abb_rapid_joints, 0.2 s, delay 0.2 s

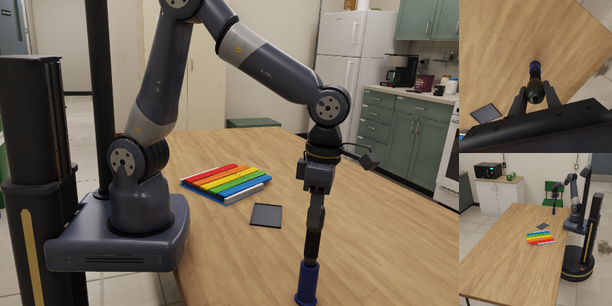R joints 23 26 92 0 62 0, 442 -164 201, 0 0 -100, -40 -92 0, 34. Torso joints 472. Base. Camera 234 -770 522, 5 95 -30, 100 -4 4
MoveAbsJ [23.3,25.8,91.9,-0.1,62.1,0.2], vmax, fine, tool0;
g_MoveTo 34.1;
Set_torso [471.7];
Set_base [0.0,0.0,0.0];

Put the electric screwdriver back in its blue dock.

MoveAbsJ [23.3,26.4,92.4,-0.1,61.0,0.4], vmax, fine, tool0;
g_MoveTo 0.1;
Set_base [0.1,0.0,0.0];
